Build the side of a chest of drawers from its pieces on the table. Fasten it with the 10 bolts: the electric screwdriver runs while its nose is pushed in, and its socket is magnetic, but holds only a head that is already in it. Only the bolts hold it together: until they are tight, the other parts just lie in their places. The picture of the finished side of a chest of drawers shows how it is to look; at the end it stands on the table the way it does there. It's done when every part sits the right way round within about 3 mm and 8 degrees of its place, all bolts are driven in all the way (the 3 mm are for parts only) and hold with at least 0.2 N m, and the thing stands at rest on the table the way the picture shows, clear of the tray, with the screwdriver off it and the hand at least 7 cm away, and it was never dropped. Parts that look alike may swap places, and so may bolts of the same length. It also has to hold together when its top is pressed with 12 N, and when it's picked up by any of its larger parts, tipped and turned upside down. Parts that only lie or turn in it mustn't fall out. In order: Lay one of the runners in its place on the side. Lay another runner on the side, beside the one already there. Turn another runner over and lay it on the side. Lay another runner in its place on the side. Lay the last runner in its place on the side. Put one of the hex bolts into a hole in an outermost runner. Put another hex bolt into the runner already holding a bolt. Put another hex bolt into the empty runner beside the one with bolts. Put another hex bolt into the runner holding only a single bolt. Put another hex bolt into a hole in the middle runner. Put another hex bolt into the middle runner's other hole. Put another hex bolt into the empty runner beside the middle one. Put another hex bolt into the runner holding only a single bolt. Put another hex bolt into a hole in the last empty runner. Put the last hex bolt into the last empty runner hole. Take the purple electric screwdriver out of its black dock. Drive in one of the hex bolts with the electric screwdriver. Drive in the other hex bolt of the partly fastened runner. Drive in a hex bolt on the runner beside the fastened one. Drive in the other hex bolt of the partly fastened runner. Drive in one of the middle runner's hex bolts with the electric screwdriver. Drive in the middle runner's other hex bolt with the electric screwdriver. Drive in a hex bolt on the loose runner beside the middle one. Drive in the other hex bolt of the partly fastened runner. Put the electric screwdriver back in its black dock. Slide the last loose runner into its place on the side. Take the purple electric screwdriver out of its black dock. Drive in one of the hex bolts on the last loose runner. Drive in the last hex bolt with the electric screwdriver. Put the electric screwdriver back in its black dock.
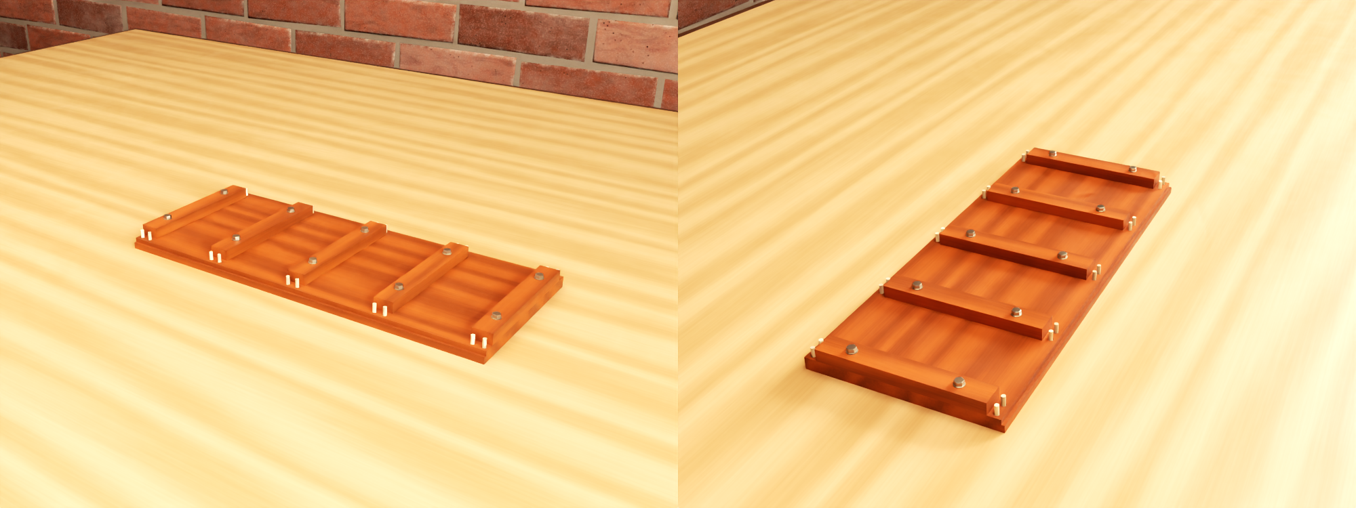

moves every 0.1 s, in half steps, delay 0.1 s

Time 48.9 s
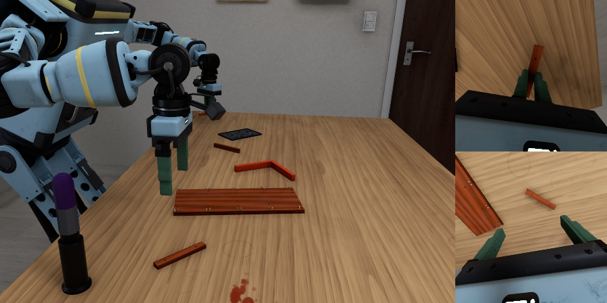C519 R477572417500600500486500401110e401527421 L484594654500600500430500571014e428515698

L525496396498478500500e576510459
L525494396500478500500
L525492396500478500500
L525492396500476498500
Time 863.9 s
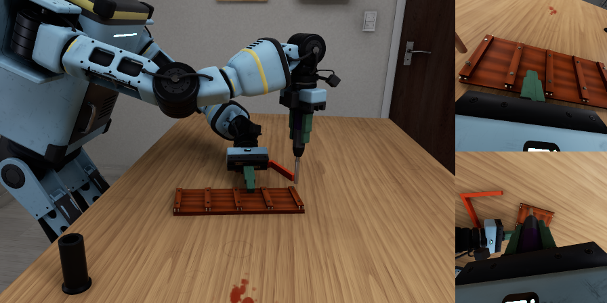C519 R546568477501600500554500416029e475535455 L518603474506550413400501493000e476563588

R501506508
hold
hold
R502500500
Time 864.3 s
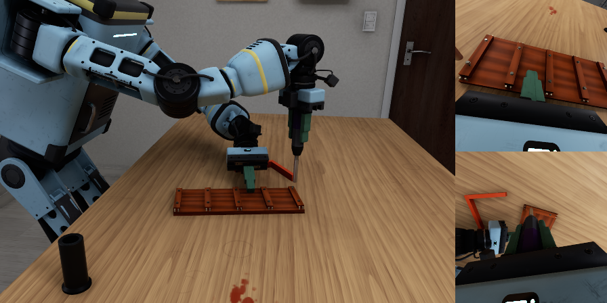C519 R546569478501600501554500416029e475536456 L518603474506550413400501493000e476563588

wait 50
R500502498
R497502494
R497504492
R497506494
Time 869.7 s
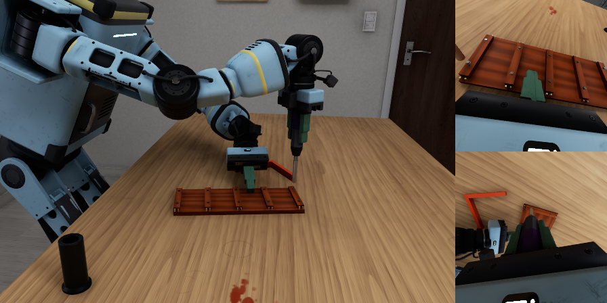C519 R545570477501600501554500416029e474537455 L518603474506550413400501493000e476563588

R499508496
R502510498
R502512500
R502514500
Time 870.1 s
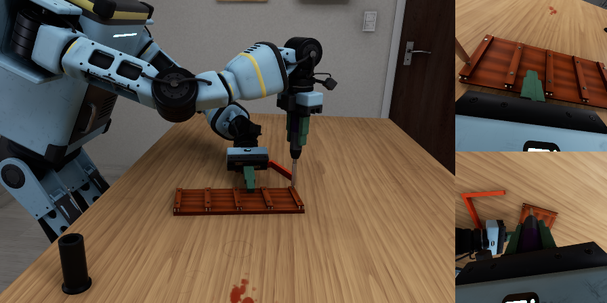C519 R545572477501600501554500416029e474538455 L518603474506550413400501493000e476563588

R502514500
R502516500
hold
R502512500500500500500
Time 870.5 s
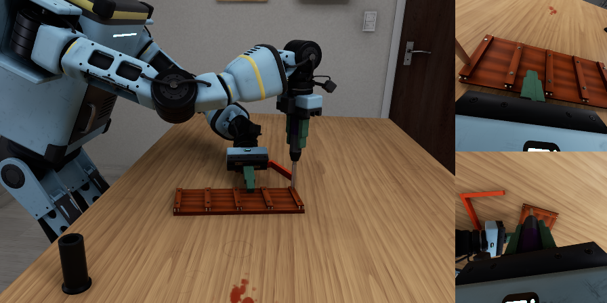C519 R545573477501600500554500416029e474538455 L517603474506550413400501493000e476563588

hold
R504512499
hold
R502514498
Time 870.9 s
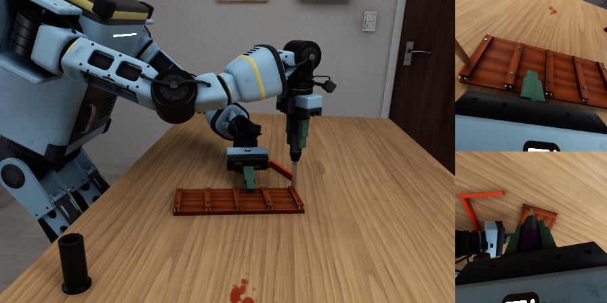C519 R545573477501600500554499416029e474539455 L517603474506550413400501493000e476563588

hold
hold
hold
R504514501
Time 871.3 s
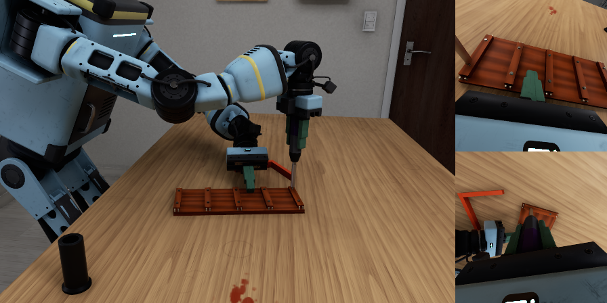C519 R545573477500600500554500416029e474538455 L517603474506550413400501493000e476563588

hold
hold
hold
R502514498
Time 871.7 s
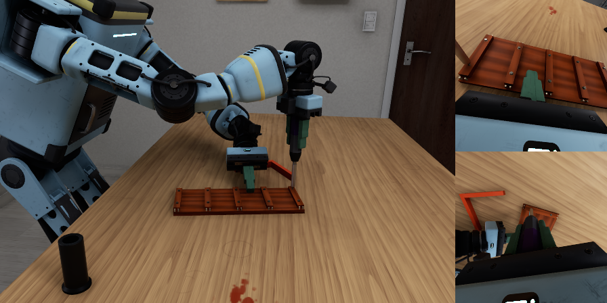C519 R545573477501600501554500416029e474539455 L517603474506550413400501493000e476563588

hold
hold
R504514497
hold
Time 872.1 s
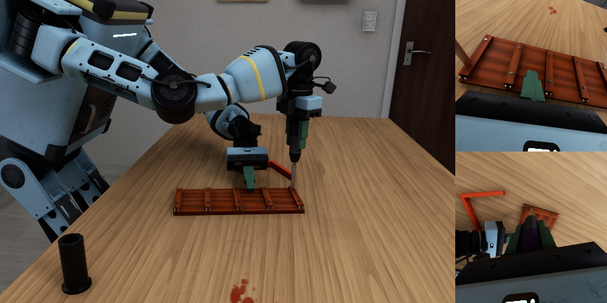C519 R545573477501600501554500416029e474539455 L517603474506550413400501493000e476563588

hold
hold
R502514498
hold
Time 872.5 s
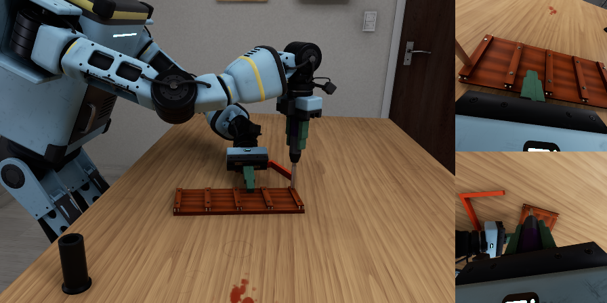C519 R545574477501600501554500416029e474539455 L517603474506550413400501493000e476563588

hold
R504512497
hold
R504514497
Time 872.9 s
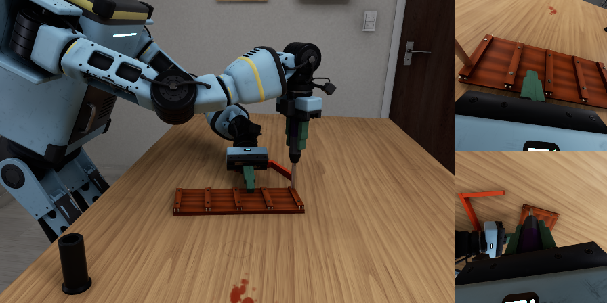C519 R545574477501600501554500416029e473539455 L517603474506550413400501493000e476563588

hold
hold
hold
hold
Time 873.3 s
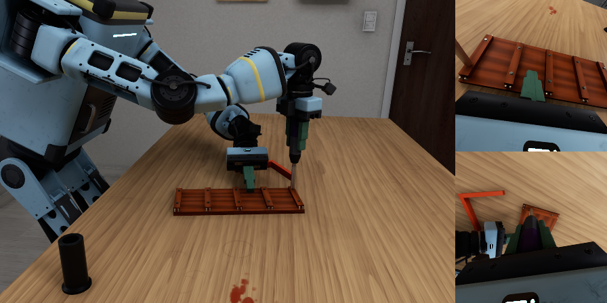C519 R545574477501600501554500416029e473539455 L517603474506550413400501493000e476563588

hold
R504514497
hold
hold
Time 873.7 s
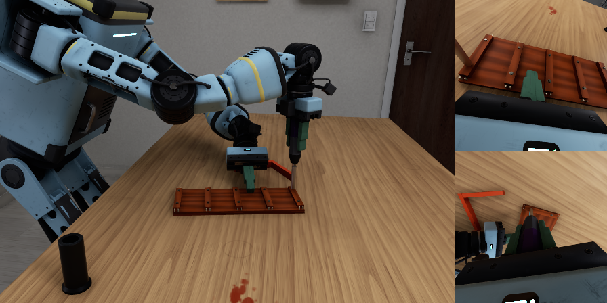C519 R545574477501600501554500416029e473539455 L517603474506550413400501493000e476563588

hold
R502514498
hold
hold
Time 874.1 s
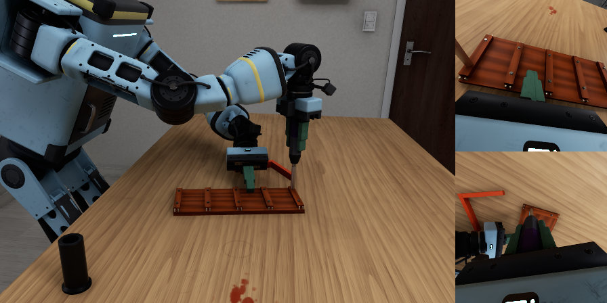C519 R545574477501600501554500416029e473540455 L517603474506550413400501493000e476563588

hold
R504514497
hold
hold
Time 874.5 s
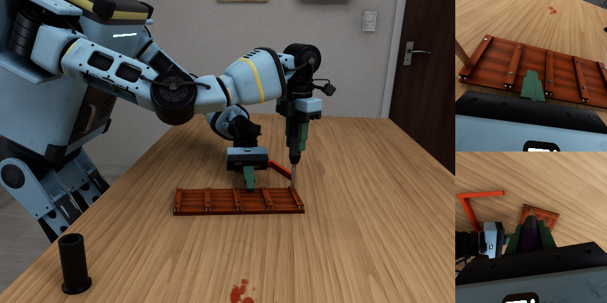C519 R545575477501600501554500416029e473539455 L517603474506550413400501493000e476563588

hold
hold
R504514497
hold
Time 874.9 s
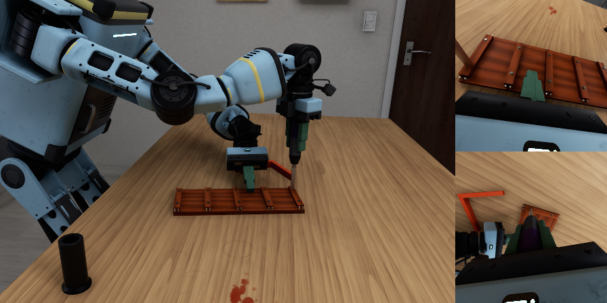C519 R545575477501600501554500416029e473539455 L517603474506550413400501493000e476563588

hold
hold
hold
hold
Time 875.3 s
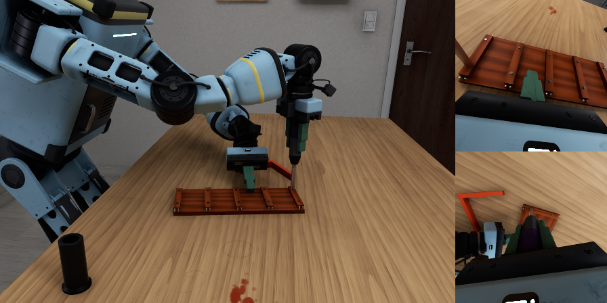C519 R545575477501600501554500416029e473539455 L517603474506550413400501493000e476563588

R504514497
hold
hold
hold
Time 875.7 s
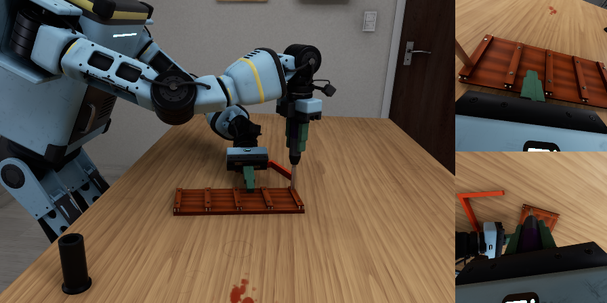C519 R545575477501600501554500416029e473539455 L517603474506550413400501493000e476563588

hold
Re493532542
hold
hold
hold
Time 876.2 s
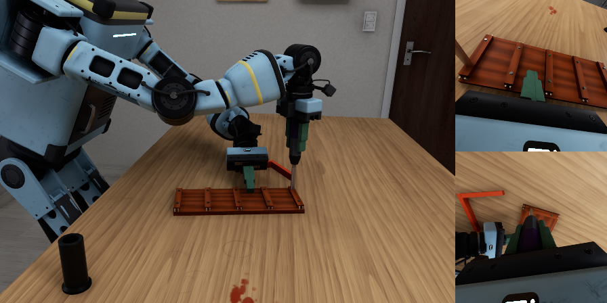C519 R545575477501600500554500416029e473543460 L517603474506550413400501493000e476563588

hold
hold
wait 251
R502512498
R502508498
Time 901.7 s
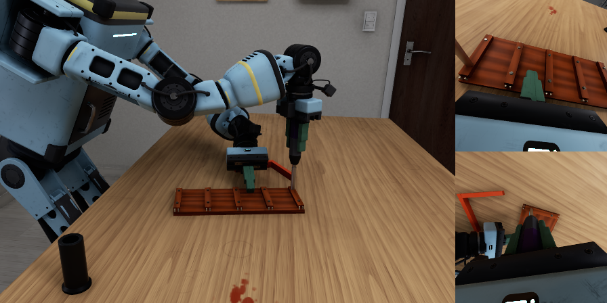C519 R545575477501600501554500416029e473543460 L517603474506550413400501493000e476563588

R504502497
R504494497
R504488497
R503478495
